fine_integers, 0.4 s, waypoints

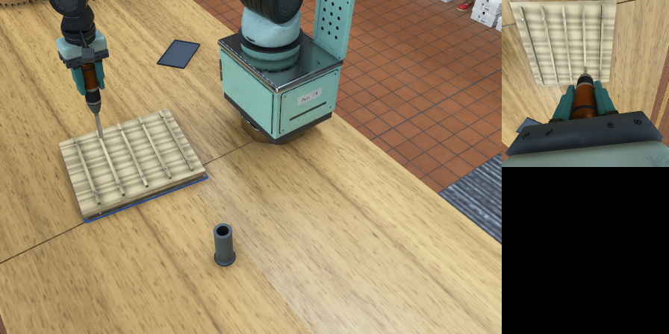R 439 -137 236, 7 -2 -100, 100 1 7, 35. Camera 645 818 912, -39 -57 -73, -82 57 -1
43878,-13719,23598,21660,21872,555,3485

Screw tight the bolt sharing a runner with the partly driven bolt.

42880,-17804,21795,21537,21751,598,22
